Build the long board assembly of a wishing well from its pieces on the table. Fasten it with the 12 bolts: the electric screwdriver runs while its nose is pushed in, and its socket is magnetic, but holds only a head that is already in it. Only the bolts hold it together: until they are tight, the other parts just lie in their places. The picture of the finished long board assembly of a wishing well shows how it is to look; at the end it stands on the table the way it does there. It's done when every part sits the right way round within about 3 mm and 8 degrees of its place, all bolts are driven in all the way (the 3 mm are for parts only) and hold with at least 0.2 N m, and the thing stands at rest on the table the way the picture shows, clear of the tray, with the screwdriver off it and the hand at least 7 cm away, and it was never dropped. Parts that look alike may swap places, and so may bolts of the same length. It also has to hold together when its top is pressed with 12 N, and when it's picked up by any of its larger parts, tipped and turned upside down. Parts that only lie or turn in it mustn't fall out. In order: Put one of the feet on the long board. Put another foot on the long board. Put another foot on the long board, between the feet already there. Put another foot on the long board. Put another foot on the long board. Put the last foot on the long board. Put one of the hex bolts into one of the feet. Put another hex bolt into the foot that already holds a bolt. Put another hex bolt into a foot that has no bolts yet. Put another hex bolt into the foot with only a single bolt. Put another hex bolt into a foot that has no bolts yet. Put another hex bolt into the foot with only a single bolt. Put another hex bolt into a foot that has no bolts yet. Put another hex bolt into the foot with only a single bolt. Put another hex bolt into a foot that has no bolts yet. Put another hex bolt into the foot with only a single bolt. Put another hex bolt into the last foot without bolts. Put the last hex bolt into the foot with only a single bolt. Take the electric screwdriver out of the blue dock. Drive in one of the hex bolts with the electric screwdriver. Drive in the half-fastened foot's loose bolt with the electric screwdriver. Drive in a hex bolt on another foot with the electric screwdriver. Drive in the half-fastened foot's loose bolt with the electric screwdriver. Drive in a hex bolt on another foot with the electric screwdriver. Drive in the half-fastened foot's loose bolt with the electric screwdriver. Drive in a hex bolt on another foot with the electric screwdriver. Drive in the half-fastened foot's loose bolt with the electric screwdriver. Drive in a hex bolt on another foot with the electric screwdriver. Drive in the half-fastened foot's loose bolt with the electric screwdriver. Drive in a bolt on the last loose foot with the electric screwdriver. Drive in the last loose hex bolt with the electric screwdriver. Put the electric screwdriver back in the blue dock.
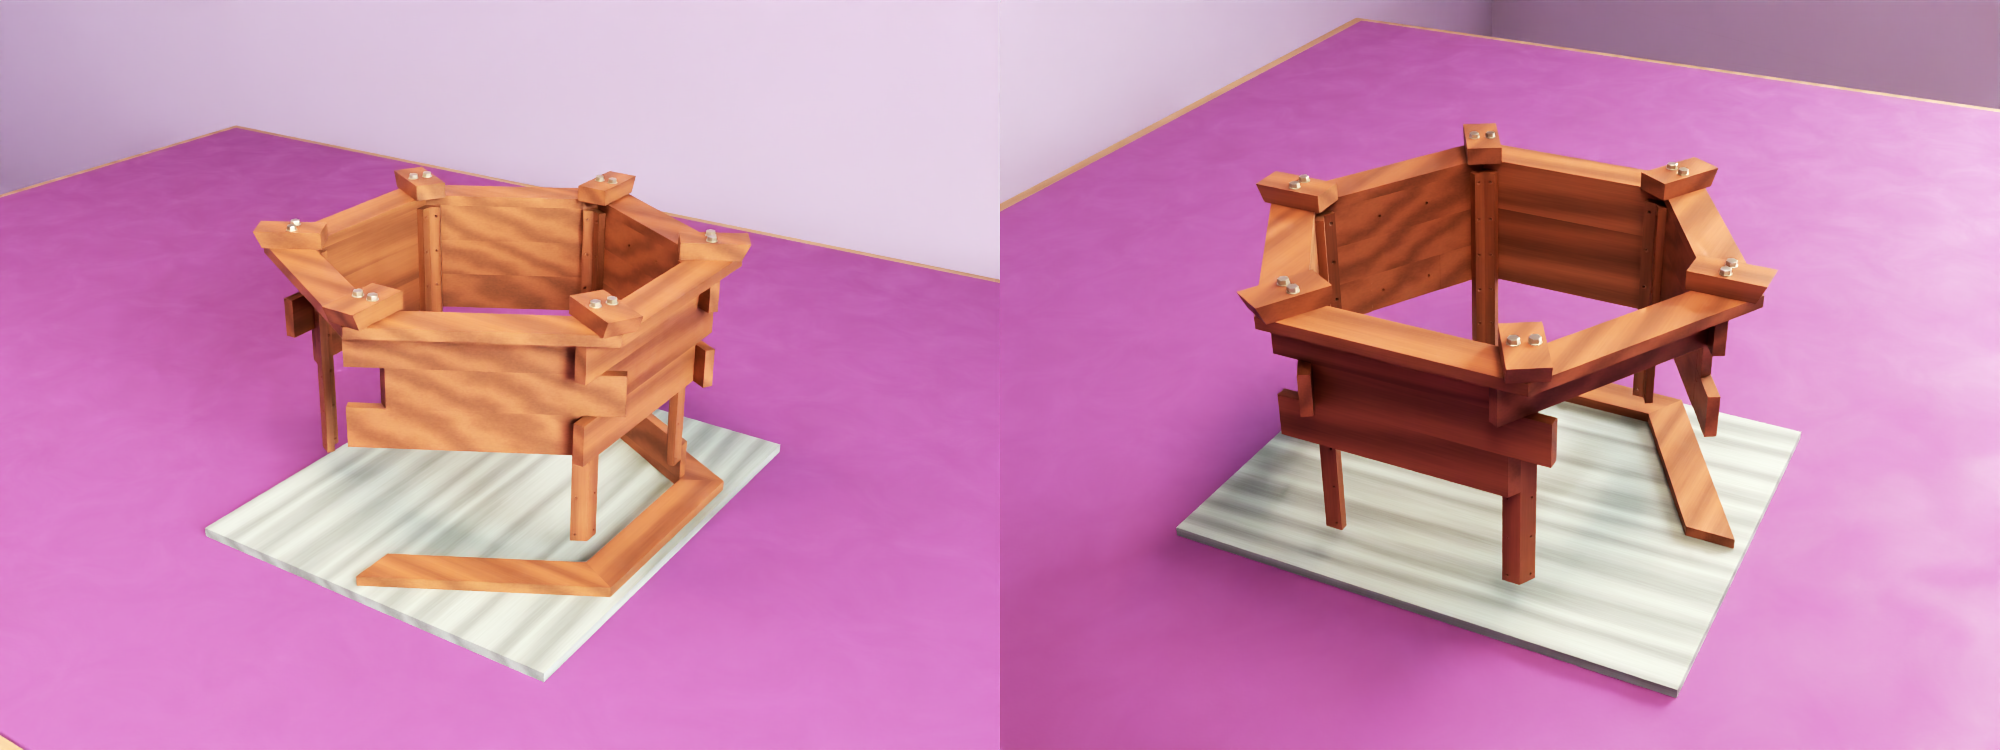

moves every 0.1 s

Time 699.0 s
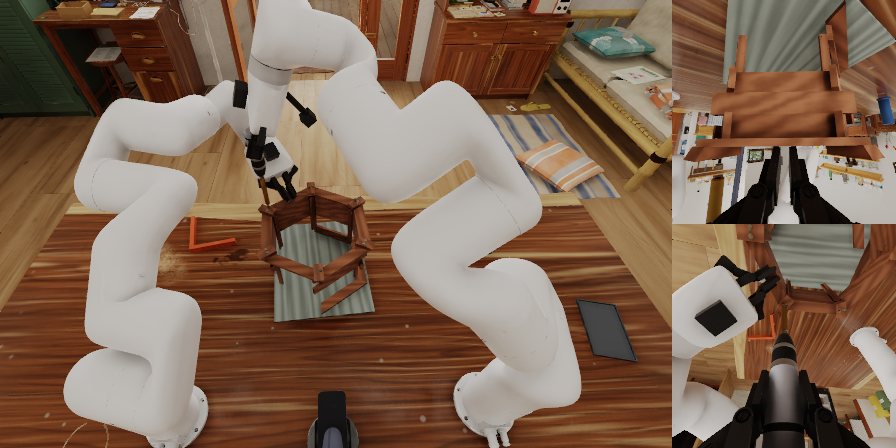C550 R455606391466594493522501402029e532579311 L467651401551554433580499560010e424593344

R500507500
R499505500
R499503500
R500502500
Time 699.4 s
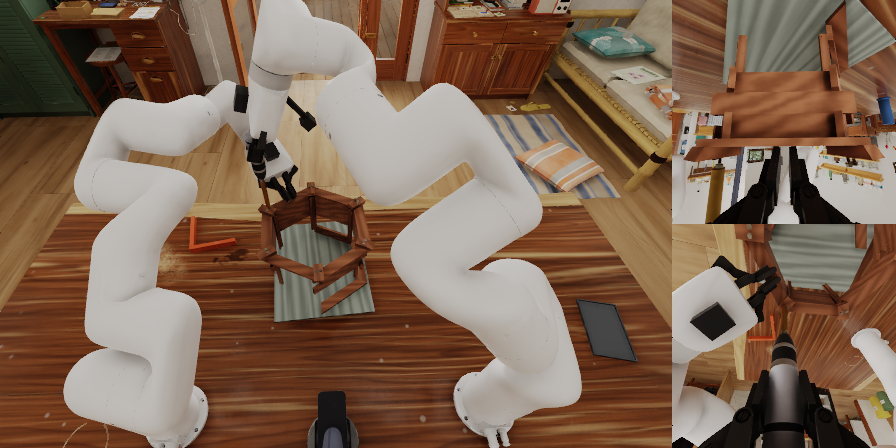C550 R454608391466594493522501402029e532579310 L467651401551555433580499560010e424593344

R501501500
hold
hold
hold
R500501500500500500500
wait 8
R500503500
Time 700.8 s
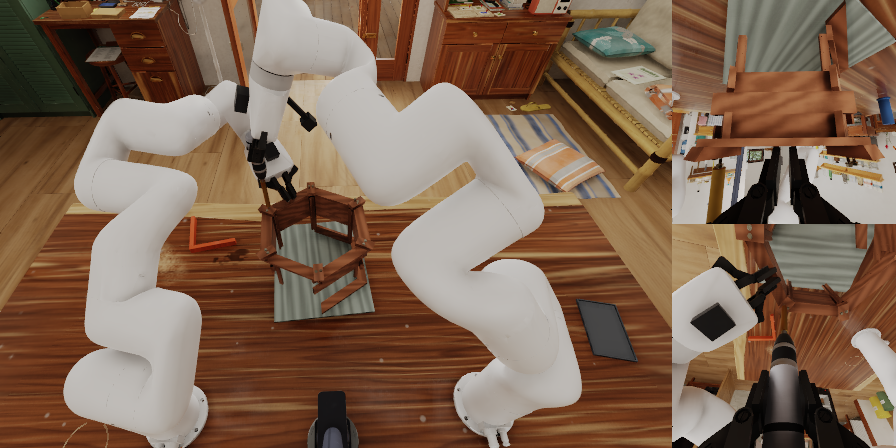C550 R455608391465594493522501402029e532579309 L467651401551555433580499560010e424593344

R500504500
R500506501
R499506501
R499507501
